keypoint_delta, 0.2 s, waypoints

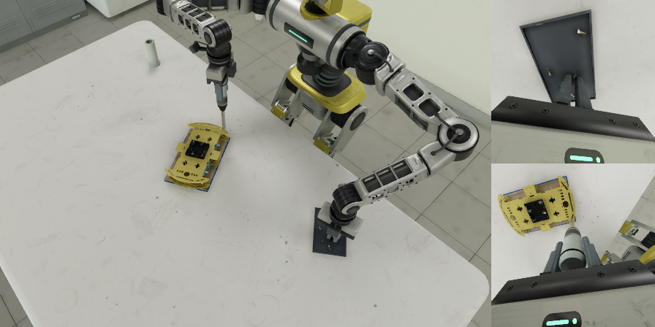R -81 837 898, 0 100 0, 28 0 96, 35. L 246 1046 509, 0 100 0, 84 0 -54, 9. Base. Camera 1822, -1 80 60, 100 1 0

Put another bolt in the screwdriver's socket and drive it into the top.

R500503500502500509496501490 L500502500504500497496500502 B500500499
